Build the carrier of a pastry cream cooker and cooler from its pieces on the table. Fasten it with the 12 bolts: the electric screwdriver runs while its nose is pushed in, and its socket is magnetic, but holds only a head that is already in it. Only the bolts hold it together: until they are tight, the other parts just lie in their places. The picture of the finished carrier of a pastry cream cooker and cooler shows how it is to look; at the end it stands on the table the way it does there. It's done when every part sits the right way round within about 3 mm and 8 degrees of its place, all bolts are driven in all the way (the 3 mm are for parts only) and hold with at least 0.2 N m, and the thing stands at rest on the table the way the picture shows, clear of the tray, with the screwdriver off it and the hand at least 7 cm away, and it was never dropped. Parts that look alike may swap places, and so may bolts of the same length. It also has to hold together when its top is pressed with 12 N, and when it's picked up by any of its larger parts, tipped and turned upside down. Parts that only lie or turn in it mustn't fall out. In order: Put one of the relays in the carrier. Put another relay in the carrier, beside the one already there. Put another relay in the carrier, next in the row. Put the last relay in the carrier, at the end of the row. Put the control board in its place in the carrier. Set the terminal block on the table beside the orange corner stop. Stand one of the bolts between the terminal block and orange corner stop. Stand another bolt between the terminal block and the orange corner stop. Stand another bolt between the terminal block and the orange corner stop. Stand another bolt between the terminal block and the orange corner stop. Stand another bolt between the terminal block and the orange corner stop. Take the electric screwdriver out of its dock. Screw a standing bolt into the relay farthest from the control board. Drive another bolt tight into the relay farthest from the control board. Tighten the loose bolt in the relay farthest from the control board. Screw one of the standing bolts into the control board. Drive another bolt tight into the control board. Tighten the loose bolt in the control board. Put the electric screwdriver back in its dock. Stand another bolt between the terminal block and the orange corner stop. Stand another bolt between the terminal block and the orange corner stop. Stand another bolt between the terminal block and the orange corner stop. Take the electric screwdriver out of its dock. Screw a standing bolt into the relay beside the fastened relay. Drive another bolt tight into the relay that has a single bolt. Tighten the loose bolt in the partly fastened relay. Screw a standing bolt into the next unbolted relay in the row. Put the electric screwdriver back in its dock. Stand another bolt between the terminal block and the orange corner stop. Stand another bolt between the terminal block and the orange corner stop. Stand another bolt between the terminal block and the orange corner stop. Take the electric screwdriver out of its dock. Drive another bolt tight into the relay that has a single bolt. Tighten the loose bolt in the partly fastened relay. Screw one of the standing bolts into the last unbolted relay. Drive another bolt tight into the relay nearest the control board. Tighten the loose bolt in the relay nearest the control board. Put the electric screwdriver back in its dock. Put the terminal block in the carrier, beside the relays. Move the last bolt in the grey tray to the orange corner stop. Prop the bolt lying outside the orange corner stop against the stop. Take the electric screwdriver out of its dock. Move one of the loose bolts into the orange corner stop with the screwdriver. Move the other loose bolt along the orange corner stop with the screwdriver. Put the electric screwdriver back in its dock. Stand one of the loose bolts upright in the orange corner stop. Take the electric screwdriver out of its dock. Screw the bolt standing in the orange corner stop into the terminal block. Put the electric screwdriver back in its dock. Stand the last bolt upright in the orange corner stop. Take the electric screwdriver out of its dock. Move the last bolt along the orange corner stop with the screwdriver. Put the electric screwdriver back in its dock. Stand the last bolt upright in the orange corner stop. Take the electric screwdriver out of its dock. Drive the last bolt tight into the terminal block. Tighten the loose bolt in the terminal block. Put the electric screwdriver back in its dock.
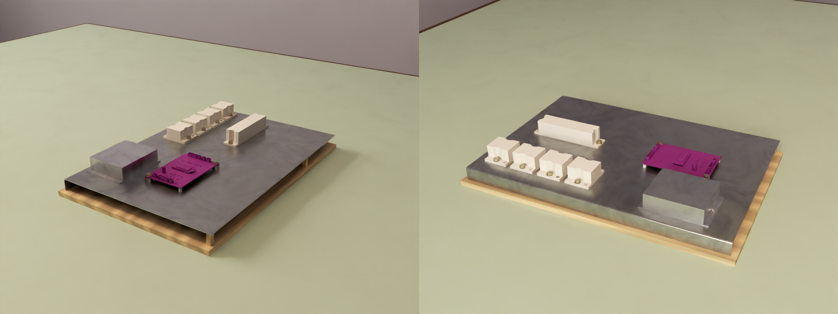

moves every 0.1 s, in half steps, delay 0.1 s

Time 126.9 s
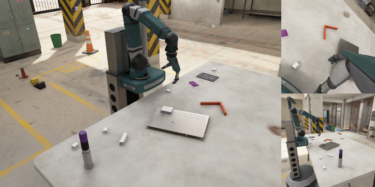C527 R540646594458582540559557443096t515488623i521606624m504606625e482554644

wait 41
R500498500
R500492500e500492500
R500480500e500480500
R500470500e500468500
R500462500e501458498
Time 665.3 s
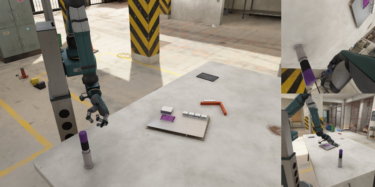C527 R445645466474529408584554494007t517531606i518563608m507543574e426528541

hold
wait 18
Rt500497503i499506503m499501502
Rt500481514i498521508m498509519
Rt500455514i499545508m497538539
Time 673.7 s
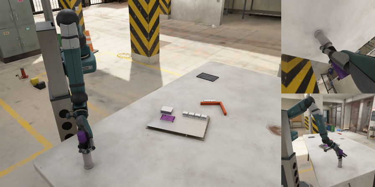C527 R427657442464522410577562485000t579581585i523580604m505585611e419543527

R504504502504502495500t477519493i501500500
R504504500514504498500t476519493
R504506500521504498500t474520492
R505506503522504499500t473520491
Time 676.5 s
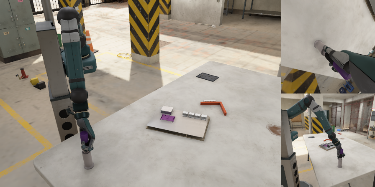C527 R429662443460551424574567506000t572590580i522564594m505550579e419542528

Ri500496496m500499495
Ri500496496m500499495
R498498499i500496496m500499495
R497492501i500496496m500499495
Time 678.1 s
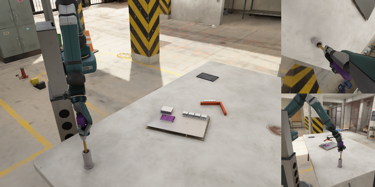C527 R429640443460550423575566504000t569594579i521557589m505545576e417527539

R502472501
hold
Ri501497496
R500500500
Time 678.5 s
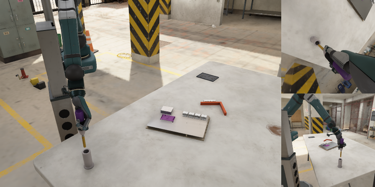C527 R429635443460550423575566505000t569593579i522556589m505545576e416525541

hold
Rm500500494
hold
Ri501497496
hold
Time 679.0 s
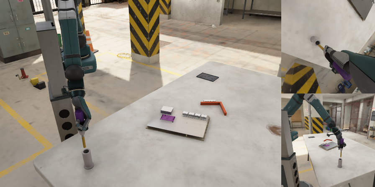C527 R428635443460550423575566504000t569594579i521556588m505545575e416525540

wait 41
R505498503
R526498505503496499500
R551500508503492499500
R575500510500486500500
R590500511500484500500
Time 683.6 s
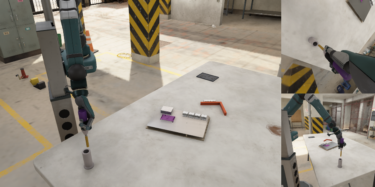C527 R434636444462551423575566507000t569594579i521556588m505545575e418526541

R597502514501484498500
R600502517501482498500
R599502524501482498500
R599500528503482499500
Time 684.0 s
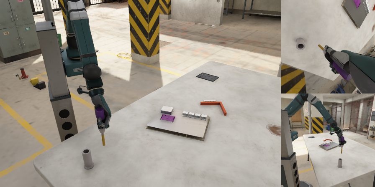C527 R456636446473550418573566517000t569594579i521556588m505545575e428528542

R599500533503482499500
R602498536501482498500
R600496542501482498500i501497495
R595496546501482498500
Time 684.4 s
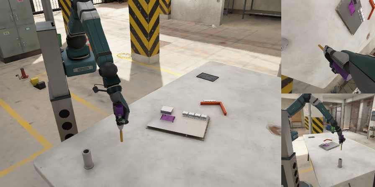C527 R475637452483551416571566526000t569594579i521555588m505545575e434529544

R593498547501482498500
R590498544502482501500
R588498547502482501500
R589498554501484498500
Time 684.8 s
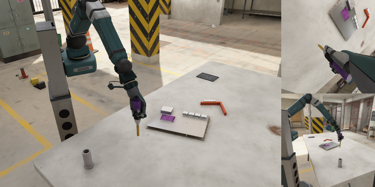C527 R497636462495551414566566536000t569593579i522555588m505545575e443530548

R588496558501484498500
R589496561503482499500
R589498561503482499500
R587500560501482498500
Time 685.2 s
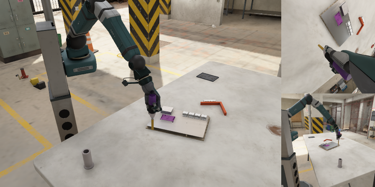C527 R516636474506551414561566544000t569593579i522555588m505545575e451532553

R583502563501482498500
R583500564503484499500
R582498566503484499500
R582498571502482501500
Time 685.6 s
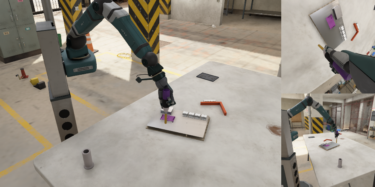C527 R531636484515551416556565550000t569593579i522555588m505545575e456534557

R578500574500482500500m500500494
R574502574501484498500
R570502576503484499500
R569502580502484501500i500497495
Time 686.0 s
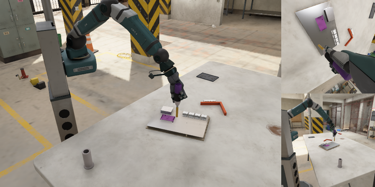C527 R550637501527552419549565558000t569593579i522555588m505545575e464538564

R563508582502484501500
R562514581503484499500
R561514583501484498500m500500494
R556516585501484498500
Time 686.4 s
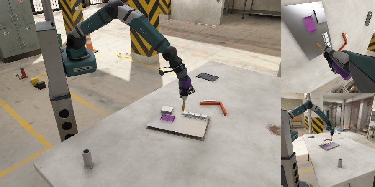C527 R563639515535552422543565563000t573591578i522555588m505544575e469541569

R550514583503486499500
R542516577502488501500i500497495m500500494
R533514562502490501500
R524512544502492501500
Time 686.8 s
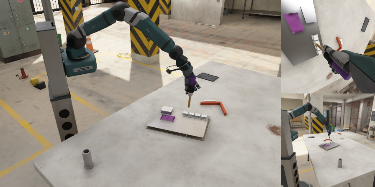C527 R575643534543552426536565567000t572592578i522554587m505544574e475546576

R514504526i500497495
hold
hold
Rm500500494
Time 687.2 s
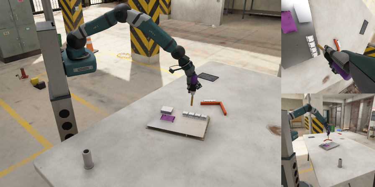C527 R577644538545552428534565568000t571593578i522553587m505544574e476547577

hold
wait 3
R501500507 B508500505
R504500520502496501500 B523500515
R514502542499494502500 B538501525
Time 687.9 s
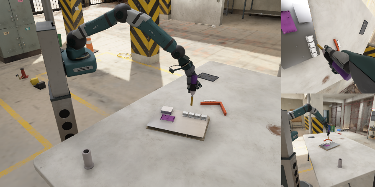C527 R578644539546552428534565568000t571593578i522553587m505544574e477547578

R517502553499492502500 B548501531
R509498543502494501500 B549501531
R503496520 B543501528
R498496499 B531501521
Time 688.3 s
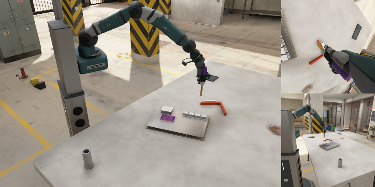C527 R604644575555552435523565572000t571593578i522553587m505544574e500547601

R493498477500502500500 B515500509
R489496458500506500500
R488494455503508499500
R494496472
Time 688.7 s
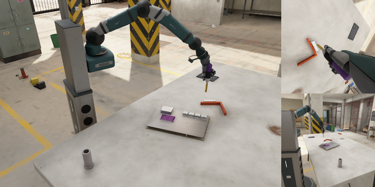C527 R608644577555552435524565572000t571593578i522553587m505544574e503547601

R501502491
Ri500497495
R498496499502500501500
hold
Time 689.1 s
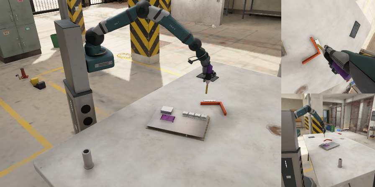C527 R608644574554552434525565572000t571593578i522553587m505544574e503547600

hold
hold
R498498499
hold
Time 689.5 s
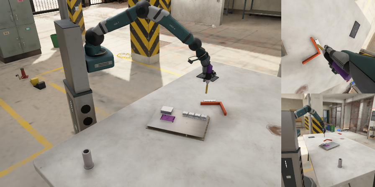C527 R608644574554552434525565572000t571593578i522553587m505544574e503547600

hold
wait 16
R500502504
R502516508503502499500
R503532511505504496500
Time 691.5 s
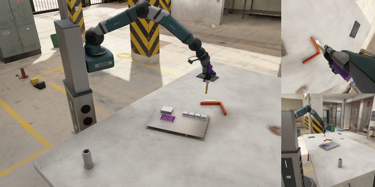C527 R608645574554552434525565572000t571593578i522553587m505544574e503548600

R502540513503504495500
R500542514503502495500
R500534512
R500524507503500499500
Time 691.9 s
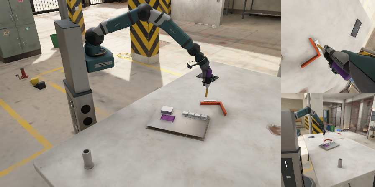C527 R609654576554552434529562572000t571593578i522553587m505544574e506553601

R501512506
R500502504
hold
hold
